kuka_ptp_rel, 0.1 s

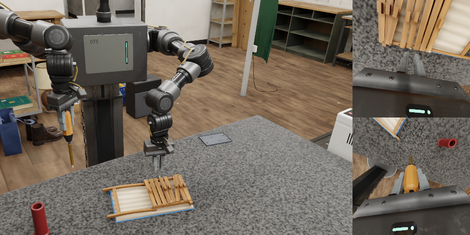R joints 122 31 -116 110 -72 22 -60, 500 -235 302, 1 0 -100, 73 -68 0, 31. L joints 93 6 -120 84 -60 6 -18, 540 86 76, 0 0 -100, -12 -99 0, 14. Torso joints 743. Base. Camera 1533 -307 829, -81 38 -44, 40 92 5

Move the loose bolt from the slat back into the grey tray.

R: GRIP(0.0)
L: PTP_REL {A1 -0.38, A2 -0.14, A3 -0.24, A4 -0.93, A5 0.24, A6 0.12, A7 -0.64}
